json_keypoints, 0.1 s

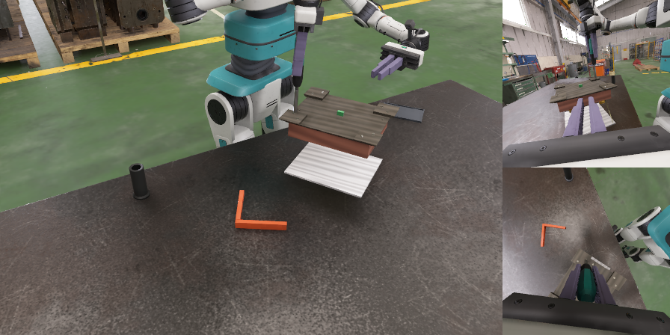R 383 -258 327, -5 -4 -100, -63 78 0, 27. L 448 70 222, -1 -99 -14, -100 1 0, 13. Base. Camera 1045 -1125 802, -56 58 -59, 72 69 0
{"right": {"points": [389.7, -252.8, 446.5, 397.9, -276.4, 326.8, 368.6, -239.9, 326.8]}, "left": {"points": [449.1, 188.9, 238.7, 432.1, 70.1, 222.3, 464.7, 69.9, 222.2]}, "base": [0.0, 0.0, 0.000]}

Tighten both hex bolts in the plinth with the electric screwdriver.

{"right": {"points": [389.0, -252.1, 445.5, 388.8, -265.2, 325.8, 376.3, -249.6, 325.8]}, "left": {"points": [449.1, 188.7, 239.0, 432.0, 70.0, 222.6, 464.6, 69.8, 222.5]}, "base": [0.0, -0.1, 0.000]}
